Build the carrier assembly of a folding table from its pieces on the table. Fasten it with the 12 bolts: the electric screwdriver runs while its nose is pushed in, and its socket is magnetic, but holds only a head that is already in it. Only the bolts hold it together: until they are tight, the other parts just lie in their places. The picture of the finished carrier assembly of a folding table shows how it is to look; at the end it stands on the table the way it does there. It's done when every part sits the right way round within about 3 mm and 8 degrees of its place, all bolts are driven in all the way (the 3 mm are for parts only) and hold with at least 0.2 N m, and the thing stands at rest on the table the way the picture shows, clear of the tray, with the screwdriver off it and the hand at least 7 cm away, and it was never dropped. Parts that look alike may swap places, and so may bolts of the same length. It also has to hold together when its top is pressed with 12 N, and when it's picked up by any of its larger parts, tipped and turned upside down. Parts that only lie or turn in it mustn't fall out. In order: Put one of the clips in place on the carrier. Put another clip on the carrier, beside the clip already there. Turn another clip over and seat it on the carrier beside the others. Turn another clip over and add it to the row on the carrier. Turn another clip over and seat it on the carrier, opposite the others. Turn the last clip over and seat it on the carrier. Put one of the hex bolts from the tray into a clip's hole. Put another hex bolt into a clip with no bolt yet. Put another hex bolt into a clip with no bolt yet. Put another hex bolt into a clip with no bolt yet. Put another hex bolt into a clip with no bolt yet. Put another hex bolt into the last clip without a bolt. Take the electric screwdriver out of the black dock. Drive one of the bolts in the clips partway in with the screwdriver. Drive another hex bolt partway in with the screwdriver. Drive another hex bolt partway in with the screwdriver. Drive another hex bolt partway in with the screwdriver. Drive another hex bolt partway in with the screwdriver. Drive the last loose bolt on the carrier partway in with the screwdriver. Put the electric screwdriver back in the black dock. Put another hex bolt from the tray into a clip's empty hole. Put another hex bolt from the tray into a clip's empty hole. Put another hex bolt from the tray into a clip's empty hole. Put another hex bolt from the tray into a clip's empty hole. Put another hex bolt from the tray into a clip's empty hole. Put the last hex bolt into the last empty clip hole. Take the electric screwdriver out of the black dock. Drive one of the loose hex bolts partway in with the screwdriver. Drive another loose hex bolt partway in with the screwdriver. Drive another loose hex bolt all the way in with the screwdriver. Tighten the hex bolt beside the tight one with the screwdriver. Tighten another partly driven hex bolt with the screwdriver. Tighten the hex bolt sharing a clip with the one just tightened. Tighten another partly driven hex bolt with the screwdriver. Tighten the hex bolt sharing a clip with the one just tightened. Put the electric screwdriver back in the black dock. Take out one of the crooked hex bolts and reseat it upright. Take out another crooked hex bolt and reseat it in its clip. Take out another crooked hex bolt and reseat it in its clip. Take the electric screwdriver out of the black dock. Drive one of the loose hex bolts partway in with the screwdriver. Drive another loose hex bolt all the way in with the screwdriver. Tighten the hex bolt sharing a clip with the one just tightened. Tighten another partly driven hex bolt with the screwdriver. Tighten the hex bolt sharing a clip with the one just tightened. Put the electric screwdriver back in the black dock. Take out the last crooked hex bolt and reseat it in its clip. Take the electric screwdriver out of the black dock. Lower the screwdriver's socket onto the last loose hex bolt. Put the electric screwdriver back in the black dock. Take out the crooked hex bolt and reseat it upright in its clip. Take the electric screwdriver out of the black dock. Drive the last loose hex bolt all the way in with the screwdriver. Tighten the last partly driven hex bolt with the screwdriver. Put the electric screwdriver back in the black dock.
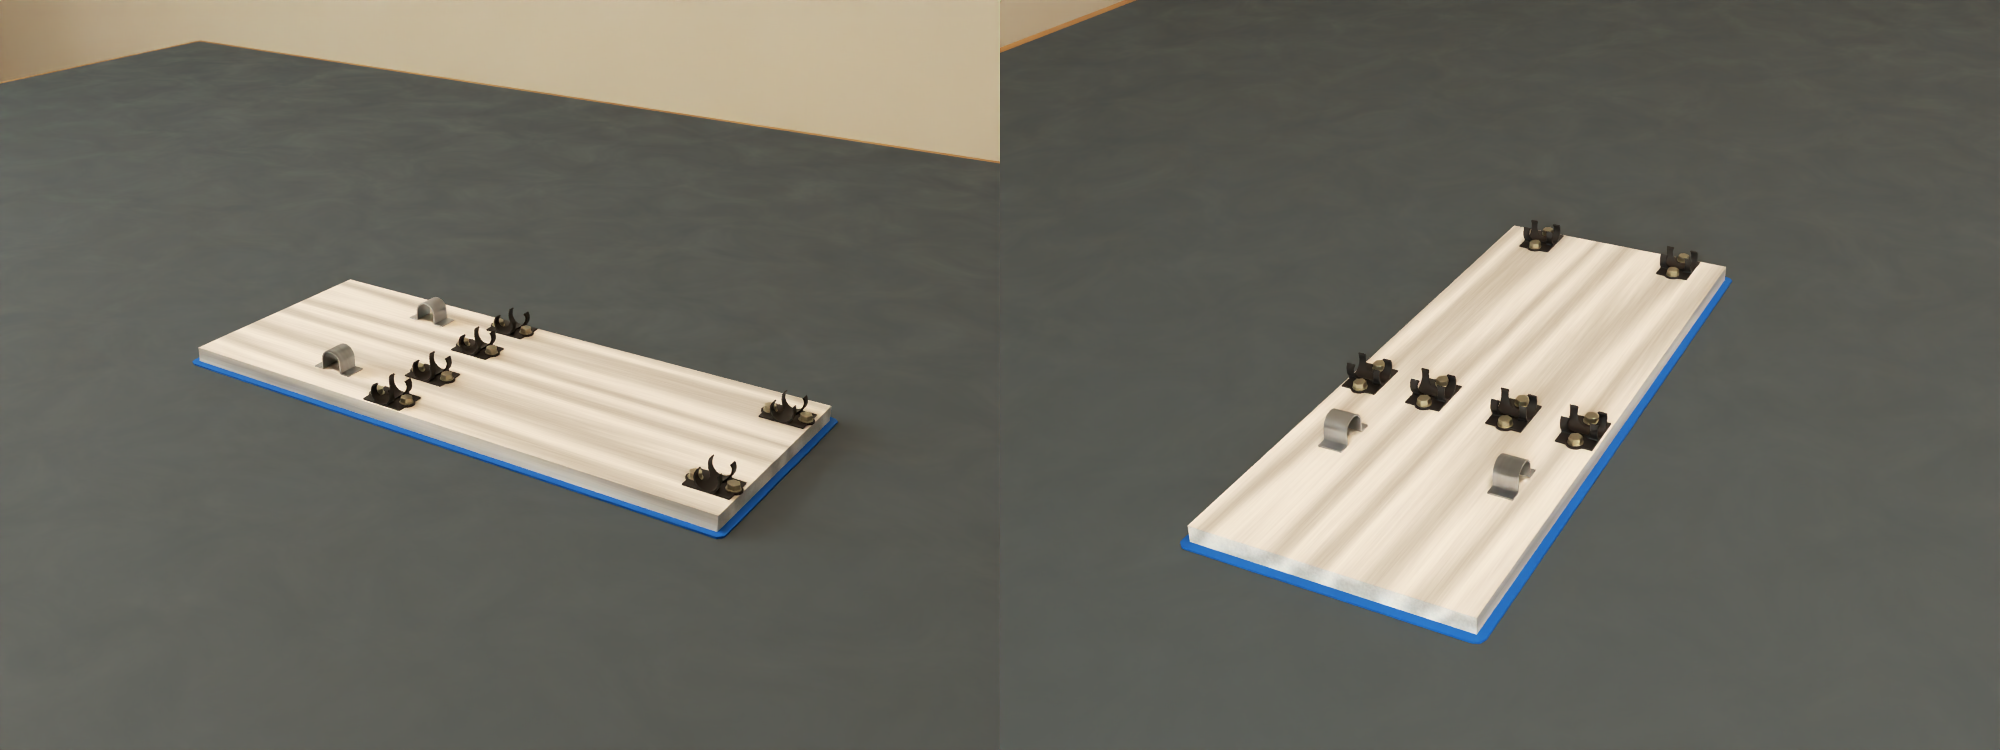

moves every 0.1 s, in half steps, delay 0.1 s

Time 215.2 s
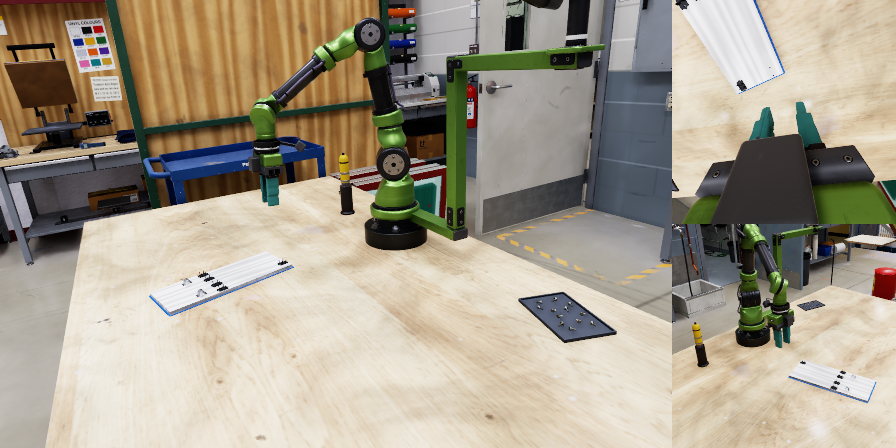C520 R448581541494600497458500591034e522487545

R491438586499522506500
R493444586499522506500
R498452586499522506500
R499456584499522506500
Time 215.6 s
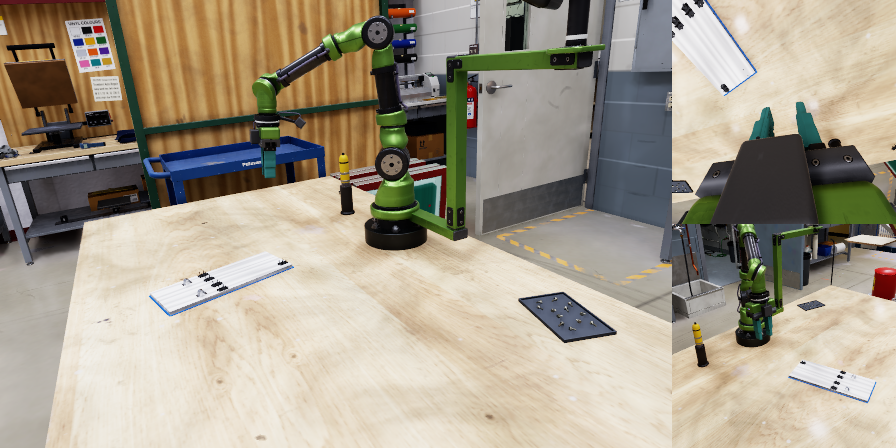C520 R446568559489599497474500597034e525487545

R502462585499522506500
R506470587499522506500
R512478588499520506500
R514484588501520504500
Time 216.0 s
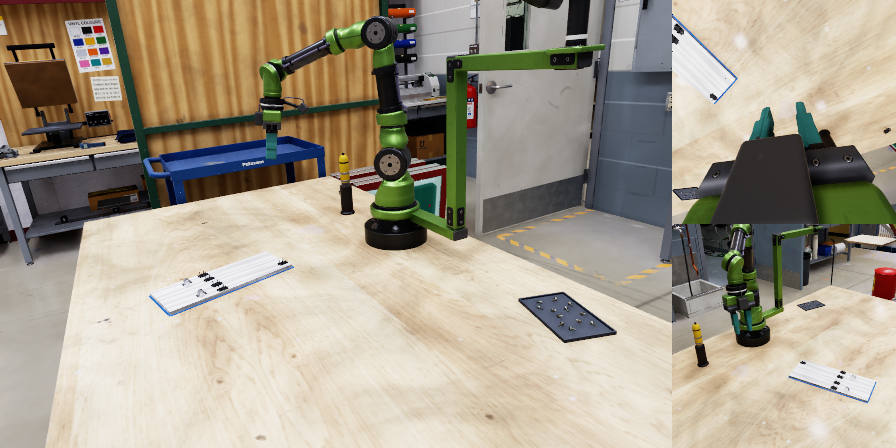C520 R447561575485599498488500599034e525487546

R519494588501522504500
R523500587500522507500
R528508586500522507500
R529516585502522506500
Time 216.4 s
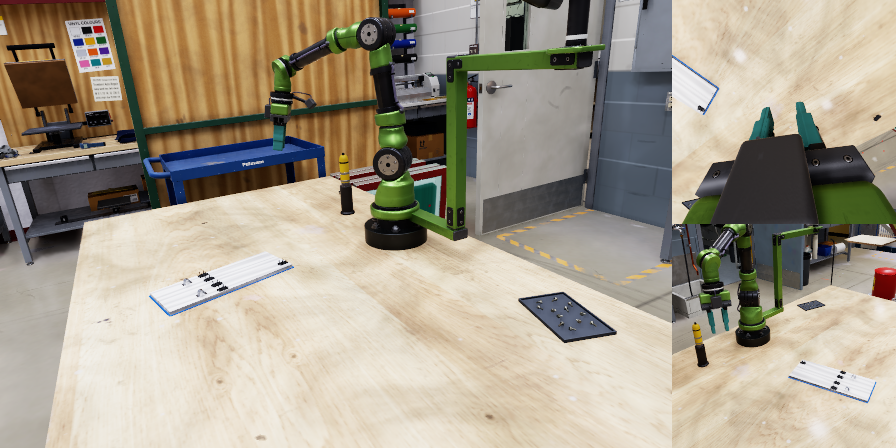C520 R452559597480598501506501600034e523487549

R532524585501522504500
R536530587502522506500
R540536587502522506500e472506520
R545544586504522505500
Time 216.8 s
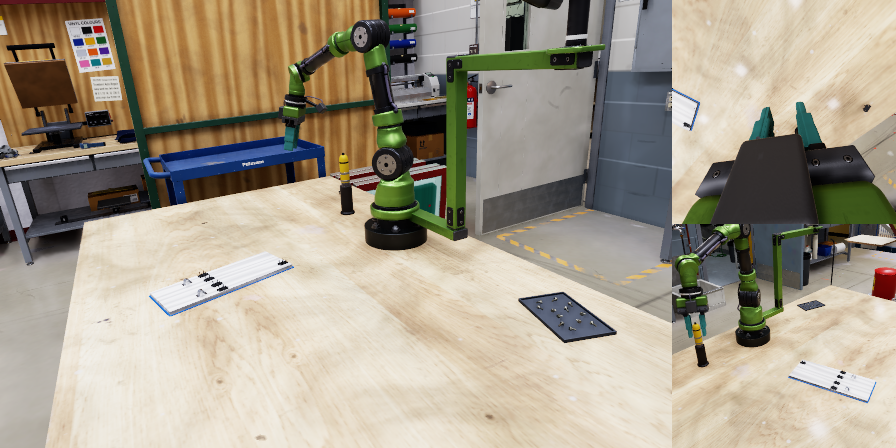C520 R459565615476597505522501598034e518488554

R547550585504520505500e461512528
R552556586502522506500e450516534
R554560585502522506500e442524539
R555566586504522505500e434532548
